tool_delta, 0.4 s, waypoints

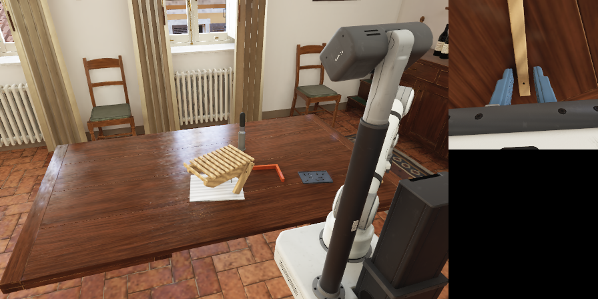R 734 859 1181, 0 100 0, 12 0 99, 28. Base. Camera 874, 0 50 86, 100 0 0

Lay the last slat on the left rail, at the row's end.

R501500501500500501483 B500500499
